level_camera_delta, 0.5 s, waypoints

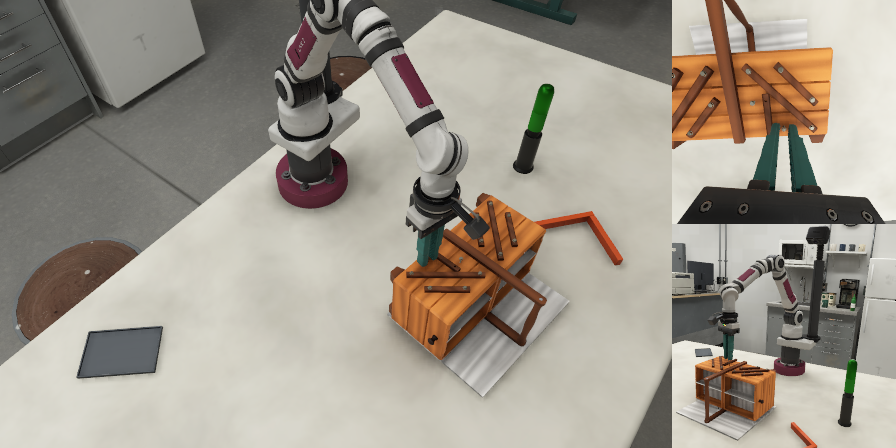R 116 749 527, 0 100 0, -82 0 -57, 12. Camera 921, -5 78 63, 100 6 0

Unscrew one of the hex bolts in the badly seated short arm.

R500500500500500500494
